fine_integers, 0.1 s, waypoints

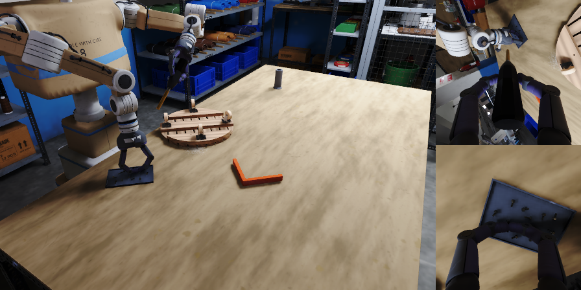R 468 -181 4, 19 -11 -97, -50 -87 0, 0, tips 0 -7 130, 0 7 131. L 454 66 263, 24 -80 -55, 7 58 -81, 26, tips 0 21 145, 0 -22 145. Base. Camera 1130 -748 606, -45 73 -51, 85 52 0
46839,-18126,447,29609,-7923,3368,0,0,-713,13041,0,660,13131,45351,6641,26302,-714,25682,-13326,2557,0,2056,14456,0,-2161,14544,0,0,0

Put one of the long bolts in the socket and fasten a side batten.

46842,-18148,748,29605,-7924,3384,0,0,-661,12878,0,74,12723,45327,6650,26342,-701,25723,-13266,1084,0,-1015,12857,0,2296,11848,8,-1,3
